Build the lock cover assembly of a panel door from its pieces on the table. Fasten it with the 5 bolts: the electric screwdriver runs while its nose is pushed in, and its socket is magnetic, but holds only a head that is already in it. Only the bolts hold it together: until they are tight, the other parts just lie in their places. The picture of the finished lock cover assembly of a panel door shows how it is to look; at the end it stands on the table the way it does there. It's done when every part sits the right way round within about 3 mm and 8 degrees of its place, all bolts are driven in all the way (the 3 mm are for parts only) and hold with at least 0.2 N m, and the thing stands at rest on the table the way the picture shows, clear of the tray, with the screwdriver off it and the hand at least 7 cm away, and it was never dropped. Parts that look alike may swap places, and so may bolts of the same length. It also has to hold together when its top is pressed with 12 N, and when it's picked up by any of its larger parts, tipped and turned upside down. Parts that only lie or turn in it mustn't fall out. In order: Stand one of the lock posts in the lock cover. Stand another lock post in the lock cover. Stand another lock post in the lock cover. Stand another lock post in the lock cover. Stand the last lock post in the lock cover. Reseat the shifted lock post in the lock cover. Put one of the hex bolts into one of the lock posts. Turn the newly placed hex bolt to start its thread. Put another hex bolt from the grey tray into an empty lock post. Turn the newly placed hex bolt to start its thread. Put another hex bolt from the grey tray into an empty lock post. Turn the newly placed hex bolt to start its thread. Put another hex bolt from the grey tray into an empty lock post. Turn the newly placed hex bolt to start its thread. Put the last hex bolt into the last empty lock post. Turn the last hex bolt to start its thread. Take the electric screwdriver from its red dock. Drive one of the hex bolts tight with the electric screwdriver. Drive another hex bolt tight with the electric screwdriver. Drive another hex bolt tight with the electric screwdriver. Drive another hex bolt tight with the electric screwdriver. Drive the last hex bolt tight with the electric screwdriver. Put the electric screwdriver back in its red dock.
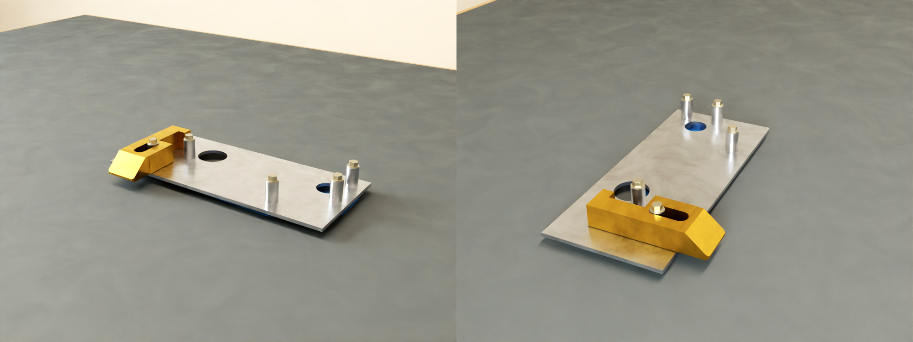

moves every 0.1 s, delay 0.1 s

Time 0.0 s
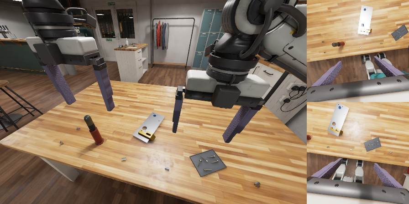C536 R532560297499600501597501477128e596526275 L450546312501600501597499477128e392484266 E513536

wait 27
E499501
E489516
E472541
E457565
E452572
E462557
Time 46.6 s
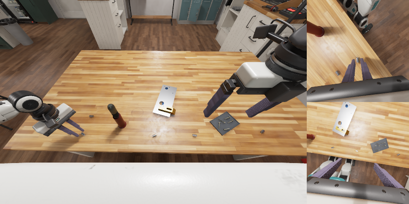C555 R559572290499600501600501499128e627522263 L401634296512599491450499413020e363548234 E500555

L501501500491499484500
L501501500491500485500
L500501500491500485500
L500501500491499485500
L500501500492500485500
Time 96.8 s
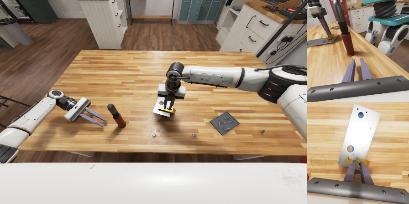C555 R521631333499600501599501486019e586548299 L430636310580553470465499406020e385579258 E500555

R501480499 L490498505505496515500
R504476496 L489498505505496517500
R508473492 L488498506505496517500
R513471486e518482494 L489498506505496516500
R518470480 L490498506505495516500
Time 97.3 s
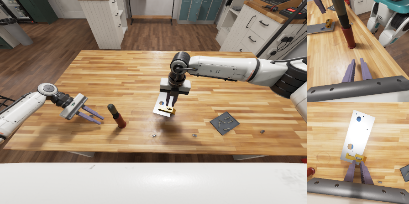C555 R524619330499600501599501486019e590542298 L424635313561577482472499404020e376572251 E500555

R524472473 L489498506504495517500
R528477468 L489498506504496517500
R529481466 L489497507504496517500
R529485465 L489497506503496517500
R530488465 L489497505503496517500
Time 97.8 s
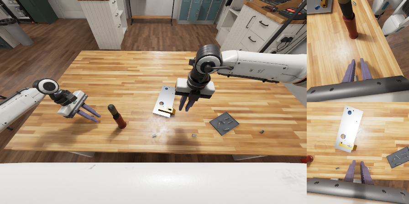C555 R538606314499600502599501486019e607535289 L418635317534594493481499402020e372566249 E500555

R531492464 L489498506503496517500
R531496465 L489498506502496518500
R530500467 L489498506502496518500
R525504472 L488499506502496517500
R518506479 L489500506502496517500
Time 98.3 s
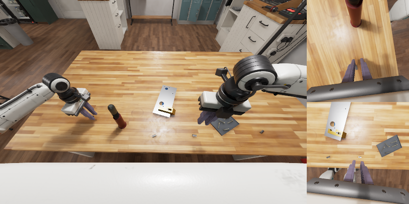C555 R554603295499600502599501486019e624533270 L412633320501600499489500401020e374566254 E500555

R512506486 L489500506501496518500
R506505493 L490500506501496518500
R502504498 L490502506501496517500
L490505505500496517500
L492506504500497516500
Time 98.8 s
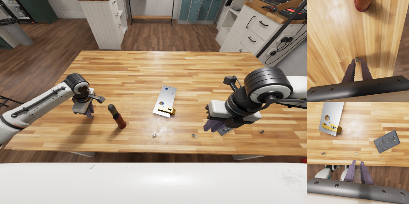C555 R559606290499600501599501486019e629534262 L406634323469595500497499400020e380570262 E500555

L495506503500497514500
L497506501500498510500
L498505501501499506500
hold
hold
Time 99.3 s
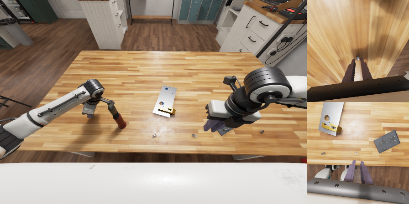C555 R559606290500600501599501486019e629534262 L403637324451587499502500400020e387574268 E500555

L500501500
hold
hold
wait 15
L500502500
L500505500
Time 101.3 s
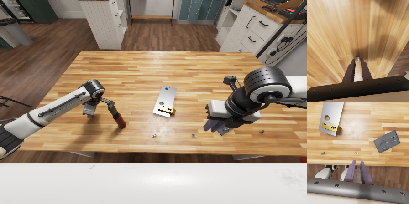C555 R559606290499600501599501486019e629534262 L403637324451587499501500400020e387574268 E500555

L500508499
L500510499
L500509500
L500506501
L500503500
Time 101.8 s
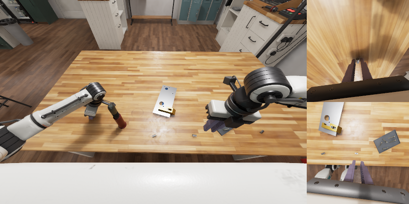C555 R559606290499600501599501486019e629534262 L403641324451587499502500400020e388575268 E500555

hold
hold
L500500500500499500480
hold
hold
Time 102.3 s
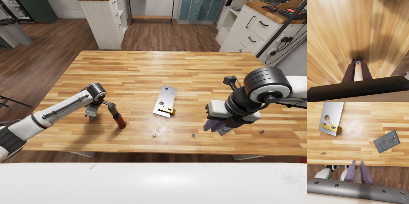C555 R559606290499600501599501486019e629534262 L403642324451587499502500400020e388576268 E500555

hold
hold
hold
hold
hold
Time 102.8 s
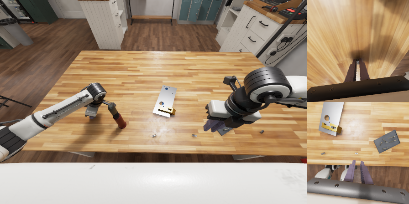C555 R559606290499600501599501486019e629534262 L403642324451587499502500400011e388576268 E500555

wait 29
L500496500
L501491500500499499500
L503482502500497496500
L506473503500494494500
L512464505500491491500e493481513
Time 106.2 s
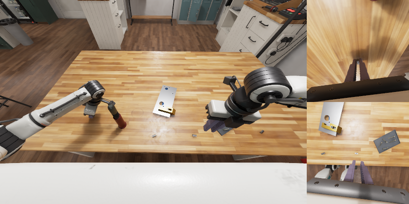C555 R559606290499600501599501486019e629534262 L404638325453588498504500400011e388574268 E500555

Re500498501 L519459507501489488500e491470518
L525459509502488487500e494469517
L530462509502488486500e497470516
L535467511503488486500e501472516
L540471514504488487500e504474516
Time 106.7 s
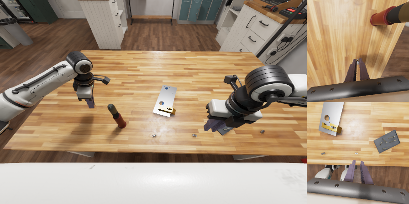C555 R559605290500600501599501486019e629533262 L416615329474596493524500403011e384559276 E500555

L544475516504488487500e506475516
L545479516505487487500e507481514
L546482516506487487500
L547485516507488487500
L547487517508488487500
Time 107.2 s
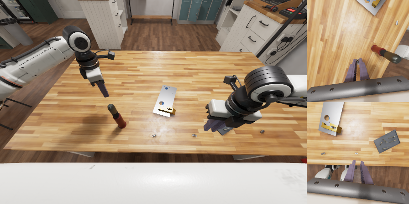C555 R559605290500600501599501486019e629533262 L440602337500600499547500412011e389549285 E500555

L547489516508488488500e512503508
L548492516508488489500
L549494516509488489500
L549496515510488489500
L549497515510488490500
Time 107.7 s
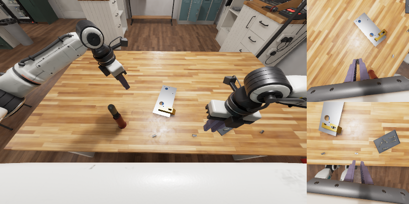C555 R559606290500600501599501486019e629533262 L466598346520597517567499425011e397553290 E500555

L549500516511488490500
L550503517512488491500
L549505517512487491500
L547507516512487492500
L546510517512488493500
